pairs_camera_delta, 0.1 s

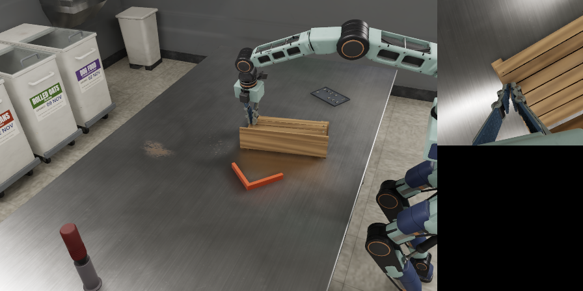R 134 -104 1501, 14 67 73, 86 28 -42, 6. Base. Camera 859, -6 -80 -59

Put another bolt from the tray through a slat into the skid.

position x=+0 y=+2 z=+1 rotation rx=-0.5 ry=+1.1 rz=-1.4 grip=-6 | base forward=+0 left=+0 turn_left=+0.0
